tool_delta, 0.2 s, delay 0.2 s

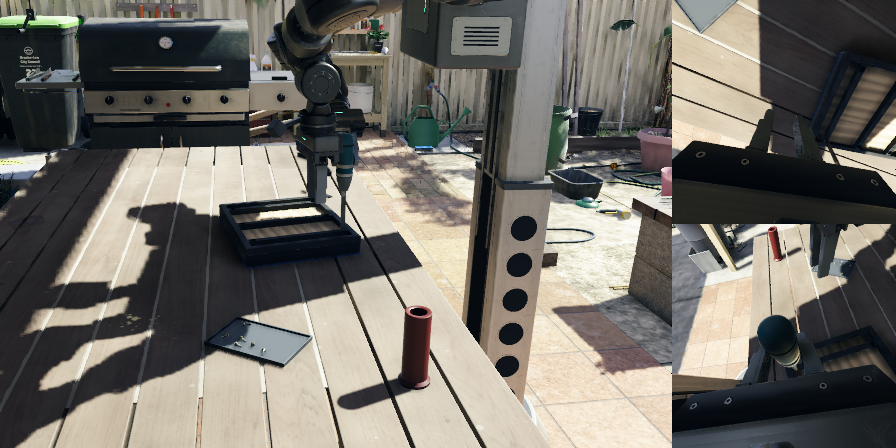R 24 340 1341, 16 64 -75, -98 -1 -22, 36. L -30 362 1161, 0 100 0, -35 0 94, 28. Base. Camera 543, 1 34 94, 100 -2 0

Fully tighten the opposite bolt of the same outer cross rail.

R498500501500500500464 L500500500 B500500500
